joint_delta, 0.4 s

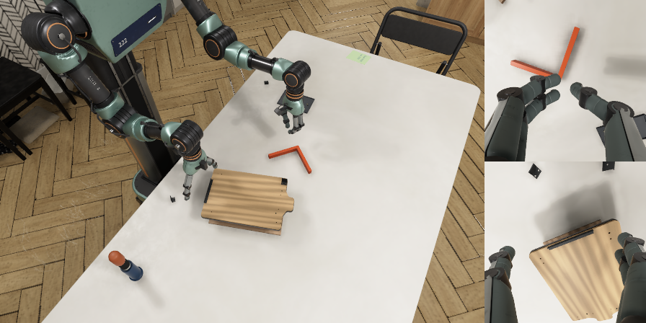R joints 11 -3 103 -4 -114 -91, 463 -216 163, 0 -1 -100, 0 100 -1, 126, tips 0 -75 146, 12 74 147, -12 74 147. L joints 39 -8 56 -1 -94 -19, 618 151 145, 3 -10 -99, -91 40 -7, 12, tips 0 15 146, 12 -14 146, -12 -14 147. Torso joints 814. Base. Camera 914 -585 1088, -33 45 -83, 85 52 -5

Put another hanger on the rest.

R498496505495498499500 L496501508501497499499t500500500i500500500m500500500 B501498500
